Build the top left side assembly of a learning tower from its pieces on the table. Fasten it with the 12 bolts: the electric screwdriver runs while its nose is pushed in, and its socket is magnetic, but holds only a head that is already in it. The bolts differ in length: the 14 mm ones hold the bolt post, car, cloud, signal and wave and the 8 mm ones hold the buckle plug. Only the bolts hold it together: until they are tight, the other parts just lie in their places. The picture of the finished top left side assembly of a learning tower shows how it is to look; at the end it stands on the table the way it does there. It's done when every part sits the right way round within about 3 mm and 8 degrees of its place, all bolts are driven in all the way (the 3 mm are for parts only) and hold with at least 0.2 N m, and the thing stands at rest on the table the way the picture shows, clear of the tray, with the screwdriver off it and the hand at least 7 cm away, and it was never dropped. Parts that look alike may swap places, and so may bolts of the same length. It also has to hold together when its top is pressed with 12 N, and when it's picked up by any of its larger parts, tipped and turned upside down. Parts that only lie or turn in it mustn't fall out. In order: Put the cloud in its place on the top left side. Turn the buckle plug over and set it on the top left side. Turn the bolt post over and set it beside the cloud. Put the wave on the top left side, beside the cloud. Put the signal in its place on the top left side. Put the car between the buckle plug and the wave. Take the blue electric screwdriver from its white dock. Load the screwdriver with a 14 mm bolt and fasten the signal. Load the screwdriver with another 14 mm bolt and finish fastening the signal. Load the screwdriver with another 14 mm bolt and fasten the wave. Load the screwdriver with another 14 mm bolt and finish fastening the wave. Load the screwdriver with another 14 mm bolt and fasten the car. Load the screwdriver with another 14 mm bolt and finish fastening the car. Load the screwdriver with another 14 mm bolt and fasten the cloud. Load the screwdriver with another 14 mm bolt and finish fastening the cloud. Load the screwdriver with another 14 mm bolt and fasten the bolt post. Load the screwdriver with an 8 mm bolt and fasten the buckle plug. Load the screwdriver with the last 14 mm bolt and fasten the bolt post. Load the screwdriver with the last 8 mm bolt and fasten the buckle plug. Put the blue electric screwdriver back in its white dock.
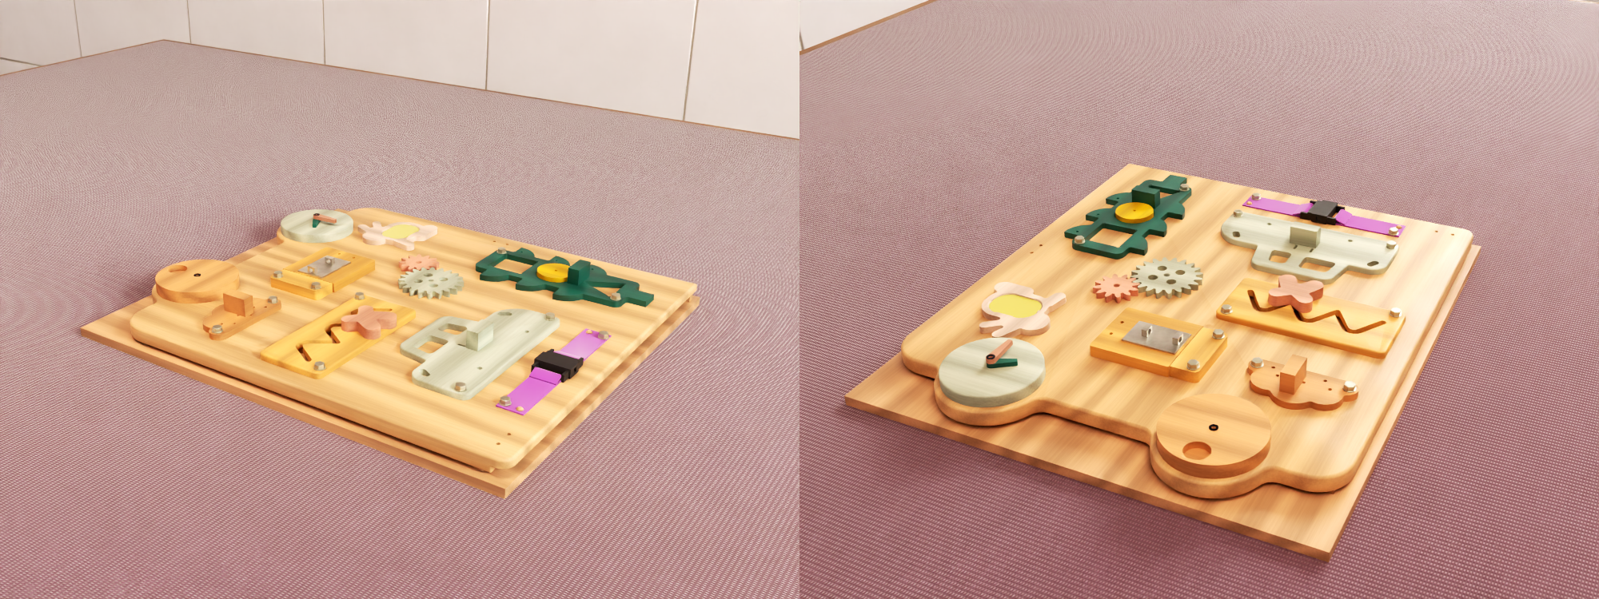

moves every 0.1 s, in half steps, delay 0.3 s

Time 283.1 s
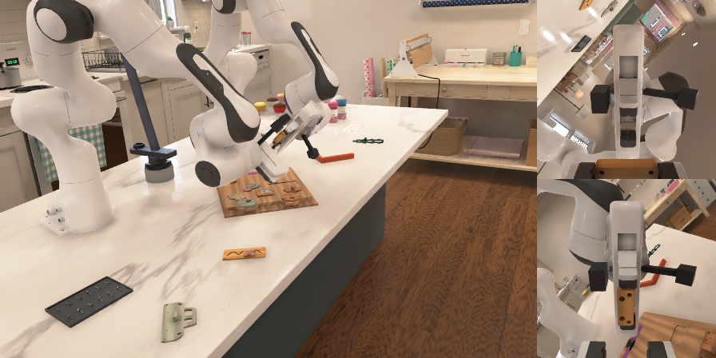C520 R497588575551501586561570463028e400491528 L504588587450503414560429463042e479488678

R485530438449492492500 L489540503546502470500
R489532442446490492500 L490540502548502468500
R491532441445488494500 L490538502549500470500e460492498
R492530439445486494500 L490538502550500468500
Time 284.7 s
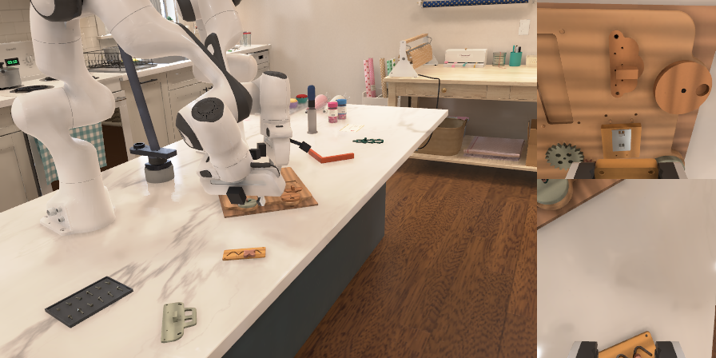C520 R484611521522591535593492465039e396484538 L499618592496600494520495402042e452491669

R491530452466474512500 L500512500
R495530465475480509500
R498528479483488506500
R501518490490494502500
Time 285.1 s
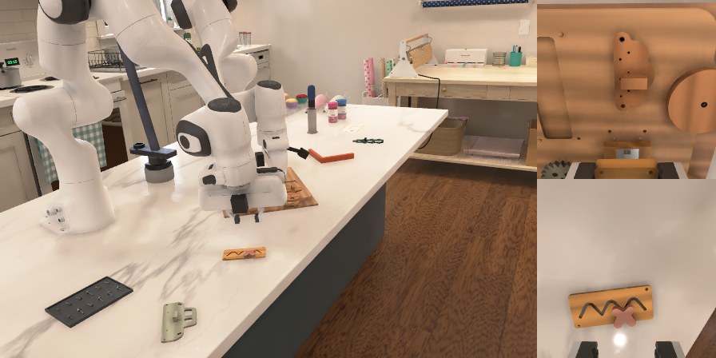C520 R481617508507599510599494490039e401486538 L498624592500600500519500402042e449495664

R500510497
R500506500
hold
hold
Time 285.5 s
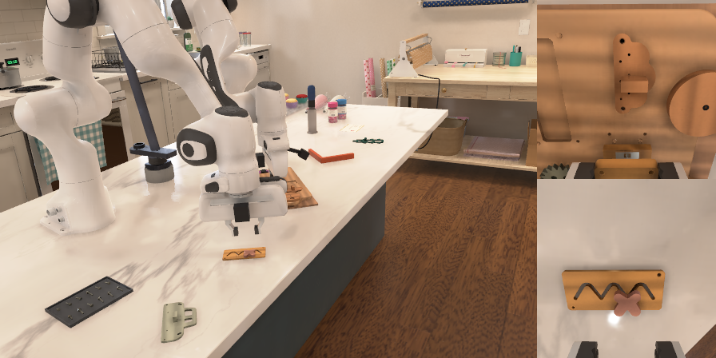C520 R481622504504600500600496499039e405489538 L498624593500600500519500402042e449496664

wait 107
R500502500 L500502500
R500506500 L500510500
R501514499 L500518500
R503524500 L501524501500498500500
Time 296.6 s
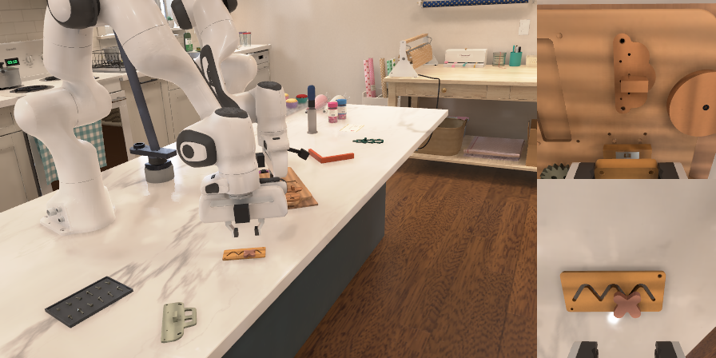C520 R481623504504600500600496499039e406490538 L498624593500600500519500402042e449495664

R501534501 L503524500
R500536500499500501500 L503520500
R500534500 L500514497499500499500
R501526499 L500508497
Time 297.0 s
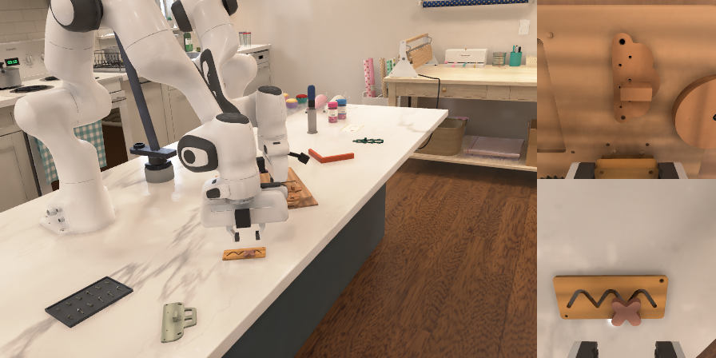C520 R481626504504600500600496498039e407491537 L498628593500600500520500402042e449497662

R501522499 L500506500
R500514500 L500504500
R499510501 L499504501
R500506500 L499504501
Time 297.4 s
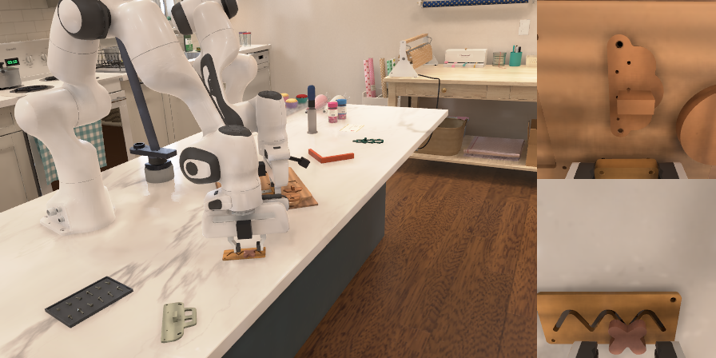C520 R481633504503600499600497498039e411495535 L498631592500600500520500402042e449500660

L500504500
L499504499
hold
hold
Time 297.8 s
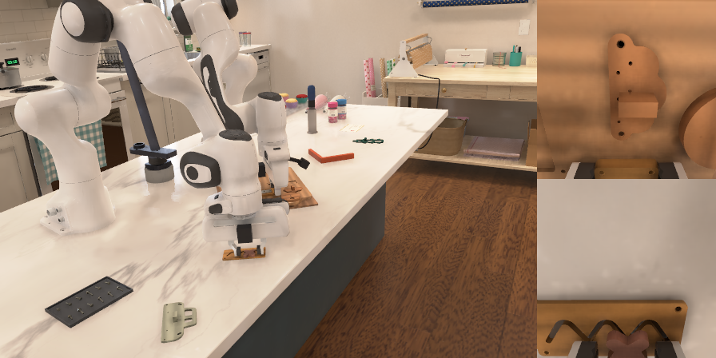C520 R481635504503600499600497498039e413497534 L498632592500600500520500402042e449500660

L500502500
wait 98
R500500500500500500478
hold
L500500500
hold
L500500500500500500514
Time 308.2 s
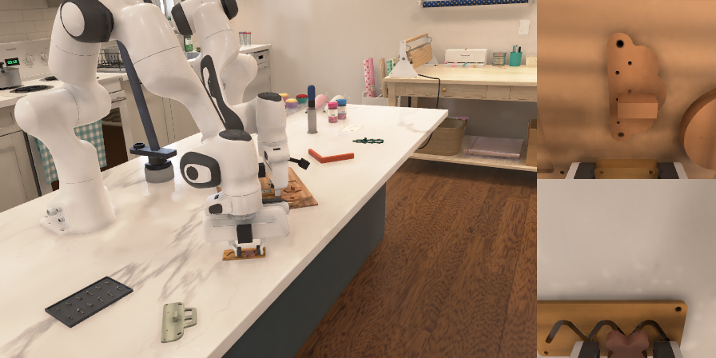C520 R481635504503600499600497498029e413497534 L498632592500600500520500402042e450500659

L500500500500500500507
hold
hold
R500498500
R500490500
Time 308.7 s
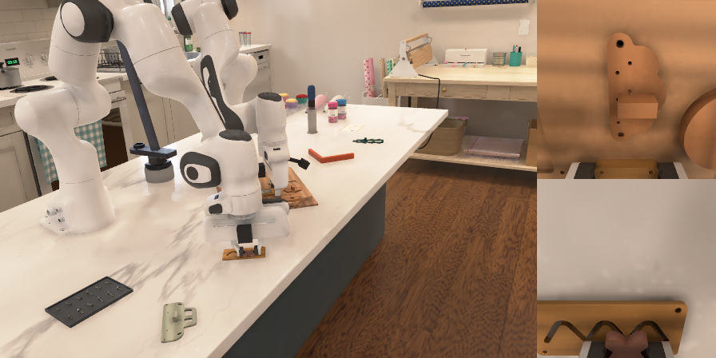C520 R481635504503600499600497498027e413497534 L498632592500600500520500402048e450500659

R500480500
R500464500 L500496500
R501450501500502500500 L500490500
R503444506500508500500 L500480500
